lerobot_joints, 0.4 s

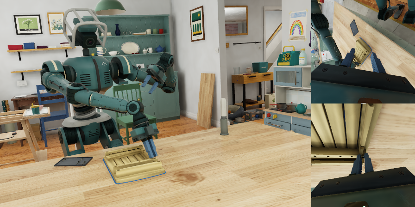R joints 76 0 -92 35 -111 57 -143, 684 -43 55, 41 5 -91, -8 100 1, 10. L joints 42 54 -18 120 108 -91 55, 374 173 290, 0 -70 -71, 0 71 -70, 48. Torso joints 374. Base. Camera 1581 -668 447, -79 58 -16, 60 80 -8
{"right_j1.pos": 75.8, "right_j2.pos": -0.1, "right_j3.pos": -91.6, "right_j4.pos": 34.8, "right_j5.pos": -110.9, "right_j6.pos": 56.6, "right_j7.pos": -143.1, "right_grip.pos": 9, "left_j1.pos": 41.6, "left_j2.pos": 54.2, "left_j3.pos": -18.4, "left_j4.pos": 119.9, "left_j5.pos": 108.3, "left_j6.pos": -91.4, "left_j7.pos": 55.2, "left_grip.pos": 43, "t1.pos": 373.5, "forward.pos": 0.0, "left.pos": 0.0, "turn_left.pos": 0.0}

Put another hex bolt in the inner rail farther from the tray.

{"right_j1.pos": 78.5, "right_j2.pos": 3.5, "right_j3.pos": -91.2, "right_j4.pos": 41.9, "right_j5.pos": -110.1, "right_j6.pos": 60.2, "right_j7.pos": -141.0, "right_grip.pos": 9, "left_j1.pos": 45.7, "left_j2.pos": 53.6, "left_j3.pos": -21.5, "left_j4.pos": 120.1, "left_j5.pos": 106.3, "left_j6.pos": -94.5, "left_j7.pos": 57.6, "left_grip.pos": 10, "t1.pos": 373.5, "forward.pos": 0.0, "left.pos": 0.0, "turn_left.pos": 0.0}
